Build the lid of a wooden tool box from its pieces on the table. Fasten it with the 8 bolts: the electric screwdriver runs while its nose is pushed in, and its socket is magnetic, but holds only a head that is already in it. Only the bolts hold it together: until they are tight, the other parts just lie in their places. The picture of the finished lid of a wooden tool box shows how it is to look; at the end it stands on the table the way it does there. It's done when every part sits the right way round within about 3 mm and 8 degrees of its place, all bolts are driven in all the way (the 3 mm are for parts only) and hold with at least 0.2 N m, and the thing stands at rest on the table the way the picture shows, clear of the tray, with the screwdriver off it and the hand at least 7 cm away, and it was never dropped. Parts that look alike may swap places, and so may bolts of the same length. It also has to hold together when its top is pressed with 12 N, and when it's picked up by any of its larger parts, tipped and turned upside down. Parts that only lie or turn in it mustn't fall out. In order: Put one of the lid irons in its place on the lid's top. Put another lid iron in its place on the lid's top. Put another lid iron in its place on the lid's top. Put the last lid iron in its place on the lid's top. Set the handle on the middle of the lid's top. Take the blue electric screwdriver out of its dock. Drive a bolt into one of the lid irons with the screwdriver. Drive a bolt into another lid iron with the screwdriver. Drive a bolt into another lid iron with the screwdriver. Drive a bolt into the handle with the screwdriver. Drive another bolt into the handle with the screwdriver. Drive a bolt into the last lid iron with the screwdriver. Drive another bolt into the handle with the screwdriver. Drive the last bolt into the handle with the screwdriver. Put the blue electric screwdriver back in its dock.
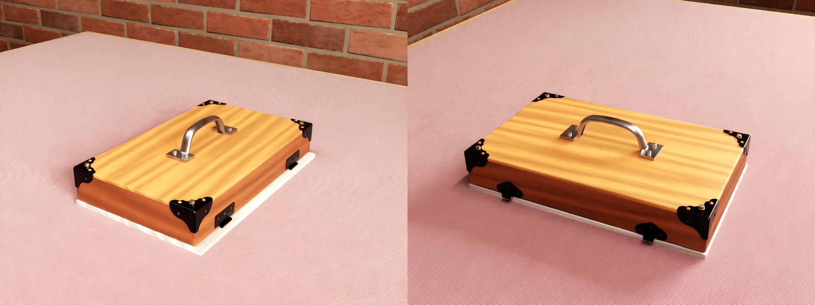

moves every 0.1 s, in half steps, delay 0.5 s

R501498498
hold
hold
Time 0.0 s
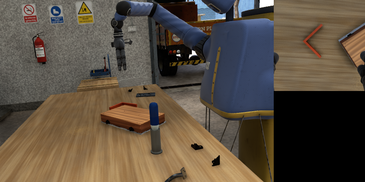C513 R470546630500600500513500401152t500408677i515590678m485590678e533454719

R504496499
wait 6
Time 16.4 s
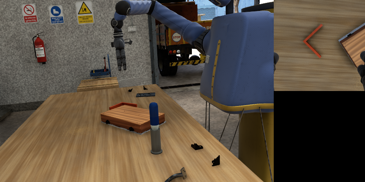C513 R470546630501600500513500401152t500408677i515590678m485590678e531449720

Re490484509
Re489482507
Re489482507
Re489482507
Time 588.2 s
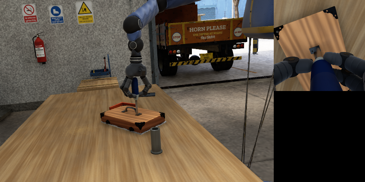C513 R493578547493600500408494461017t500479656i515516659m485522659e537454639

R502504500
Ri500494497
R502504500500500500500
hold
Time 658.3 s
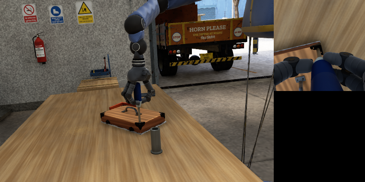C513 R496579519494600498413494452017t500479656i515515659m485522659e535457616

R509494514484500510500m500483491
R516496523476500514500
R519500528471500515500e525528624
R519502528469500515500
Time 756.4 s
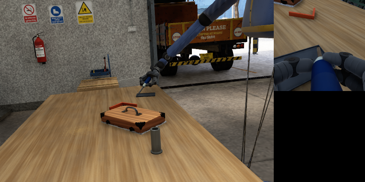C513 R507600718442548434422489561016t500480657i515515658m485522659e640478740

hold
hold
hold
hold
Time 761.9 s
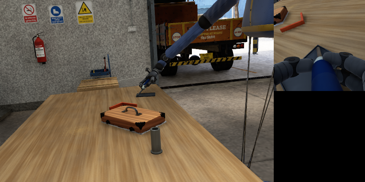C513 R505603715443549434442533575016t500480657i515515659m485522659e638483737

R502496500528480533500
R501496498526478533500
R501496498523480530500
R503498497514488517500
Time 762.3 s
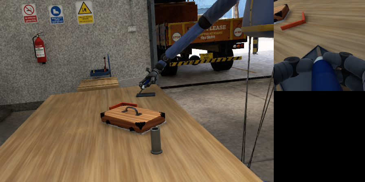C513 R505603715443549434436525573016t500480657i515515659m485522659e638484737

hold
R503496497502500500500
hold
hold
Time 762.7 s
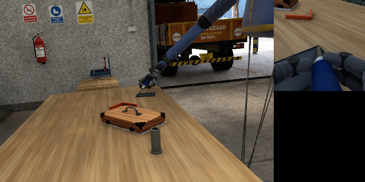C513 R505603715442547434423494564016t500480657i515515658m485522659e638483737

hold
hold
hold
hold
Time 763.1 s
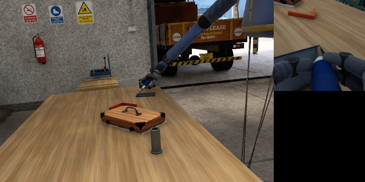C513 R505603715441546434422488561016t500480657i515515658m485522659e637483737

hold
hold
Ri500497499
hold
hold
R500494498
hold
Rm500482490
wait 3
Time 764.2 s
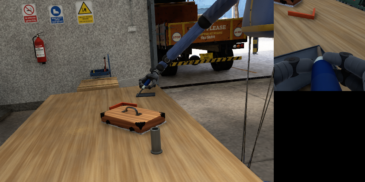C513 R505603715441546434422488561016t500480657i515515658m485522659e638483737

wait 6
R504494499
R504492501
R507490504
R508486506
R513484511
R519482518
R520484524
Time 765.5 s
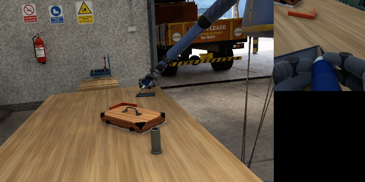C513 R505603715441546434422488561016t500480657i515515658m485522659e637483737

R517486521
R513490513
hold
hold
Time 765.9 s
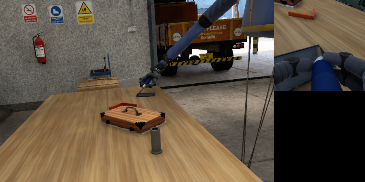C513 R507601718441547434422488561016t500480657i515515659m485522659e639481738

hold
Rt500512493
hold
hold
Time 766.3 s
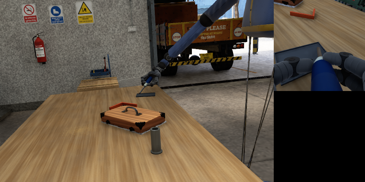C513 R510600722441547434422488561016t500480657i515515659m485522659e642479740

Rt500512494
hold
hold
hold
hold
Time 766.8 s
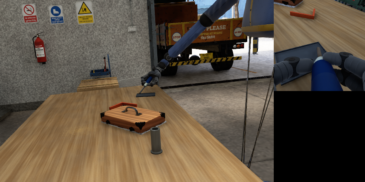C513 R510600722442547434422488561016t500480657i515515659m485522659e642479740

hold
hold
hold
hold
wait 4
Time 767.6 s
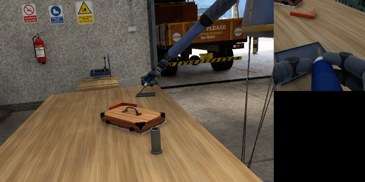C513 R510600722442547434422488561016t500480657i515515659m485522659e642479740

hold
hold
hold
hold
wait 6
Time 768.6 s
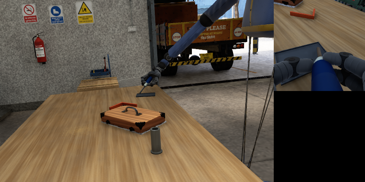C513 R510600722442547434422488561016t500480657i515515659m485522659e642479740

R502488491
R500482482
R494472466506500501500
R490462449510498500500
R486452431514496499500e495460513
R485450419518494498500
R482450414522492497500
R483456409523492495500
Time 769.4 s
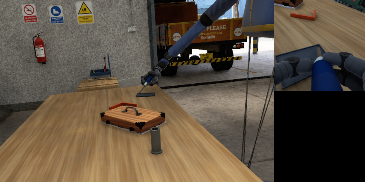C513 R510598720441547434422488561016t500480657i515515659m485522659e642478740

R483458409523492495500i500497500
R483462408523490495500e465476498
R480464406523490495500
R478464405523490495500i500497499
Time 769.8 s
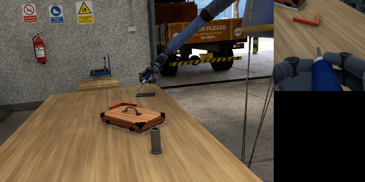C513 R506589705444554438420481557016t500480657i515515659m485522659e644470743

R479468402523488495500
R479470400523488495500e432492481
R477472403523488493500
R477472401523488493500
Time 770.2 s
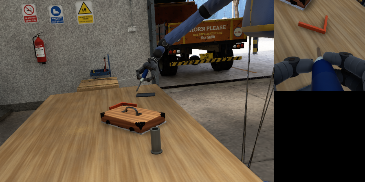C513 R502582685449566445416475548016t500480657i515515659m485522659e640463744

R477474401523488493500e414496466
R477474401521488493500
R477476403521488493500e403490453
R477476399521488493500
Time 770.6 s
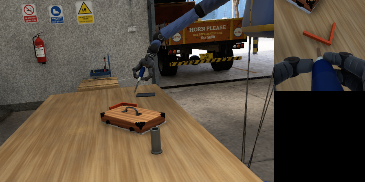C513 R498577665455577454412471536016t500480657i515515659m485522659e629461742

R477478401521488491500
R478480398522488491500e389488427
R477484399522488491500
R477486399520486489500e391486410
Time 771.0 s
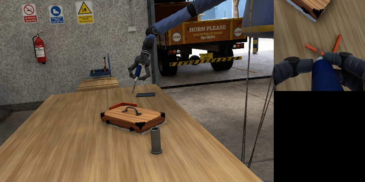C513 R493573645463585463408470524016t500480657i515515659m485522659e612460735

R477486399520486489500
R475486399520488489500e395482393
R478490396520486489500
R476490397518486490500e406482378
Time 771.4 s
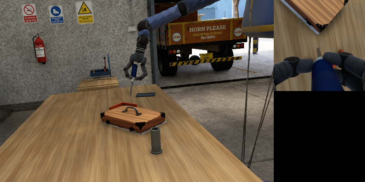C513 R488569624471592473404472511016t500480657i515515659m485522659e590458722

R478492398518486490500
R477494401518486490500
R480500404516488490500e432492366
R482504412514490491500
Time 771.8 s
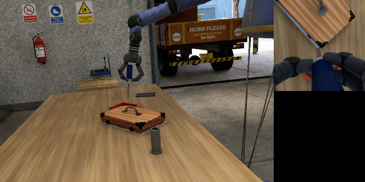C513 R482568603480597484402479497016t500480657i515515659m485522659e567455701

R485506427511492493500
R489510445505496497500
R494512466502498500500
R497510480
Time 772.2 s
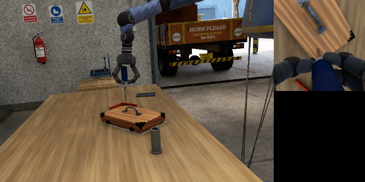C513 R477567582489599495402488485016t500480657i515515659m485522659e549451674

R500506490
R503504495i500496498
hold
hold
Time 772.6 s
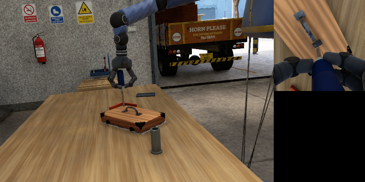C513 R474570569494600500402494480016t500480657i515515659m485522659e540451653

hold
hold
R501496498
hold
